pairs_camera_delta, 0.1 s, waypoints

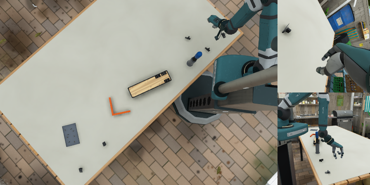R 519 -489 1367, 20 -10 97, -61 -79 5, 17, tips 15 24 125, 15 70 126, 7 43 74. Base. Camera 1386, 1 -11 -99

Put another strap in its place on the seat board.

position x=+36 y=-8 z=+1 rotation rx=-0.1 ry=+0.5 rz=+4.7 grip=+1 thumb thumb_x=+0 thumb_y=+0 thumb_z=+0 index index_x=+0 index_y=+0 index_z=+0 middle middle_x=+0 middle_y=+1 middle_z=-2 | base forward=+0 left=+0 turn_left=+1.6
